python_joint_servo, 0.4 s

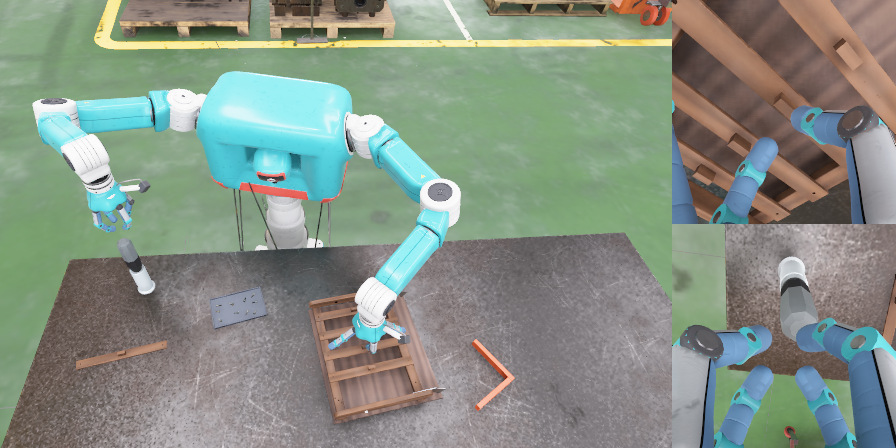R joints 91 72 -60 104 107 -103 77, 443 -293 271, 0 0 -100, 92 -39 0, 26, tips 0 -20 123, 20 0 123, 0 20 123, -20 0 123. L joints 83 62 -83 77 -81 81 54, 546 351 83, -4 1 -100, 92 39 -3, 17, tips 0 15 123, 94 0 111, 0 -15 123, -92 0 112. Torso joints 359. Base. Camera 1057 310 1105, -65 -7 -76, -16 99 4
right.servo_j([1.587, 1.263, -1.055, 1.810, 1.861, -1.804, 1.346])
right.gripper.move(0.026)
right.move_thumb(0.000, -0.020, 0.123)
right.move_index(0.020, 0.000, 0.123)
right.move_middle(0.000, 0.020, 0.123)
right.move_ring(-0.020, 0.000, 0.123)
left.servo_j([1.451, 1.075, -1.455, 1.342, -1.419, 1.408, 0.950])
left.gripper.move(0.017)
left.move_thumb(0.000, 0.015, 0.123)
left.move_index(0.094, 0.000, 0.111)
left.move_middle(0.000, -0.015, 0.123)
left.move_ring(-0.092, 0.000, 0.112)
torso.move(0.359)
base.move(0.000, 0.000, 0.000)

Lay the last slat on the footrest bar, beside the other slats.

right.gripper.move(0.027)
left.servo_j([1.453, 1.074, -1.454, 1.341, -1.417, 1.413, 0.950])
left.move_index(0.097, 0.000, 0.108)
left.move_ring(-0.096, 0.000, 0.109)
